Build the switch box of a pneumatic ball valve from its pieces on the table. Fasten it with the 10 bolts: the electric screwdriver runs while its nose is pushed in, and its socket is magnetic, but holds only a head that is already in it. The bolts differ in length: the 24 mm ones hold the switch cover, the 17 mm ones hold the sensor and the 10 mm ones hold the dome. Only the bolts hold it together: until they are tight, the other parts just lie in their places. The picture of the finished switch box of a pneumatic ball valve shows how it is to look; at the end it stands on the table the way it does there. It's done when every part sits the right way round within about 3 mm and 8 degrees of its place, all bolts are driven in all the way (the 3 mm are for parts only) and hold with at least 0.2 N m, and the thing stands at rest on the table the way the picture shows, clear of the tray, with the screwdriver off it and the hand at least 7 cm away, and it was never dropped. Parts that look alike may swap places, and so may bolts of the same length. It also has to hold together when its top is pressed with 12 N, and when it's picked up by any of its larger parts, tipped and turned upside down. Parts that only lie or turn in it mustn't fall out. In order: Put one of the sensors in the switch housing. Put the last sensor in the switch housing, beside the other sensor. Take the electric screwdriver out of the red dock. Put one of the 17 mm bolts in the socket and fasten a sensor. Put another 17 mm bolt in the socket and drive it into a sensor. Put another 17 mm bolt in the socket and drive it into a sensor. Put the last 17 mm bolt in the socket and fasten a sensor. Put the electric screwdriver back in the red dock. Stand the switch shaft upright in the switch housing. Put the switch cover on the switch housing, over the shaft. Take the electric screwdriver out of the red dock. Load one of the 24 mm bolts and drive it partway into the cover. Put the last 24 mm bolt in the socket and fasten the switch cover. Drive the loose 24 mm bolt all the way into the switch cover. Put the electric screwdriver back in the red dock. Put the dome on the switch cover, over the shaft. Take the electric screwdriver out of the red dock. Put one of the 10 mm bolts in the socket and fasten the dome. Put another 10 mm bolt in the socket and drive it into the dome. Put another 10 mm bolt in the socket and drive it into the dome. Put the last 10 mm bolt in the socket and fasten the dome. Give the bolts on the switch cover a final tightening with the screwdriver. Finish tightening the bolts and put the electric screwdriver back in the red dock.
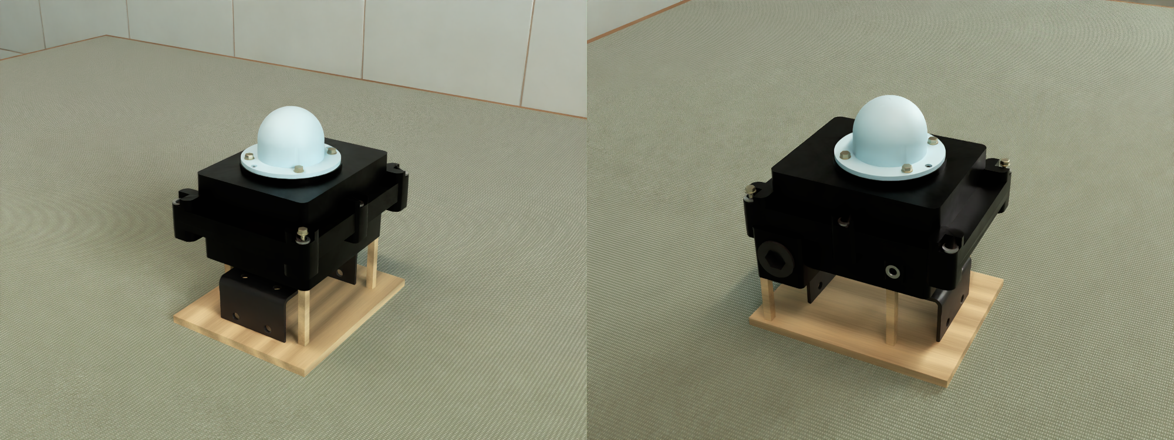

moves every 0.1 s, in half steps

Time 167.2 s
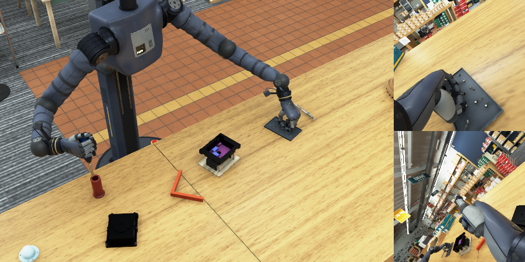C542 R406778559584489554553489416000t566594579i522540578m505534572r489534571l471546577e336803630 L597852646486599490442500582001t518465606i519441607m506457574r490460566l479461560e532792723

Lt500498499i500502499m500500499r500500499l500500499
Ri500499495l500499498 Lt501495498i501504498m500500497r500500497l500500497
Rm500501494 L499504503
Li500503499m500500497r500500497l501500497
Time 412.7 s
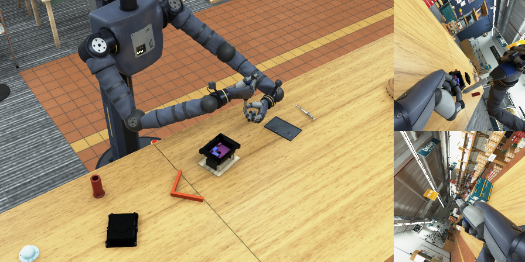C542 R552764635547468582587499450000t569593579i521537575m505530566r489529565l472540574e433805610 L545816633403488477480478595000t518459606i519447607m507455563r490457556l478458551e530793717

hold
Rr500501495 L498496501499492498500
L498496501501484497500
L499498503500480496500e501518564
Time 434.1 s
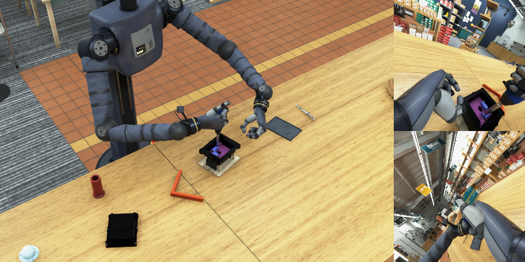C542 R524786611554489583582487445000t569593580i521537575m505530566r489529565l472540574e403813603 L545820602426549455447499585004t518466606i518439608m506457574r490460566l479461560e532789715

R500504500
hold
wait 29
R500502500
R499498498
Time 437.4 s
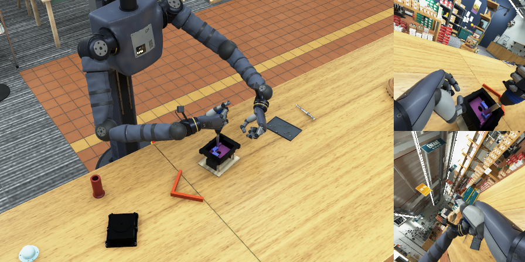C542 R524786611554490583583488445000t569593580i521537575m505530566r489529565l472540574e403813603 L545820602426549455447499585004t518466606i518439608m506457574r490460566l479461560e532789715

R499496498
R499494498
hold
hold
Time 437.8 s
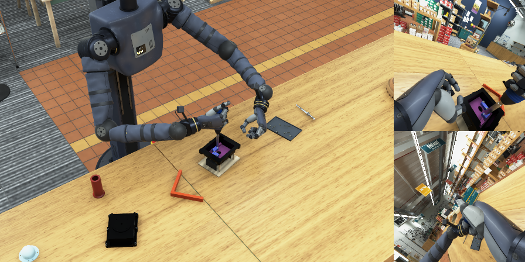C542 R524786610554489583582488445000t569593580i521537575m505530566r489529565l472540574e403813602 L545821602426549455447499585004t518466606i518439608m506457574r490460566l479461560e532789715

R500498500
R499502498
hold
R498502501
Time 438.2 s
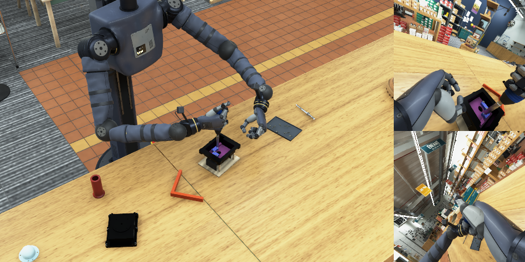C542 R524786610554489583582488445000t569593580i521537575m505530566r489529565l472540574e403813603 L545820602426549455447499585004t518466606i518439608m506457574r490460566l479461560e532789715

R499502503
hold
R501504502
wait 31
R500502500
R499498498
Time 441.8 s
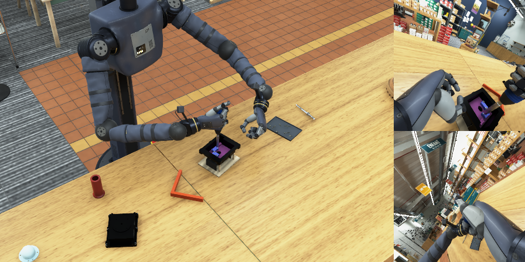C542 R524787611554490583583487445000t569593580i521537575m505530566r489529565l472540574e403813603 L545820602426549455447499585004t518466606i518439608m506457574r490460566l479461560e532789715

R499496498
R500496500
hold
hold
hold
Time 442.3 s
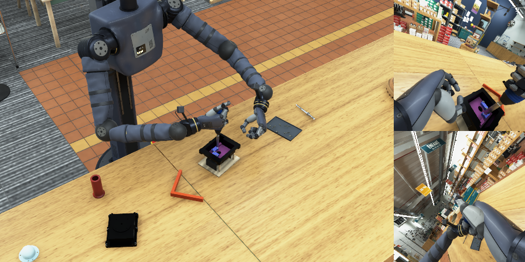C542 R524786610554489583582488445000t569593580i521537575m505530566r489529565l472540574e403813603 L545820602426549455447499585004t518466606i518439608m506457574r490460566l479461560e532789715

hold
R498500501
R498502501
R501502502
R501502502
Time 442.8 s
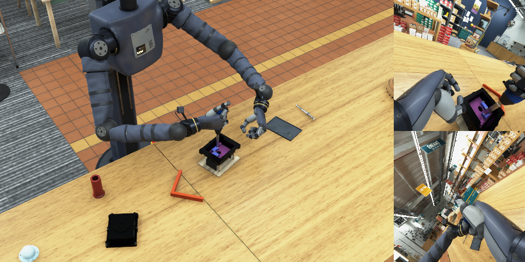C542 R524787611554489583582488445000t569593580i521537575m505530566r489528565l472540574e403813603 L545820602426549455447499585004t518466606i518439608m506457574r490460566l479461560e532789715

R499504503
hold
hold
hold
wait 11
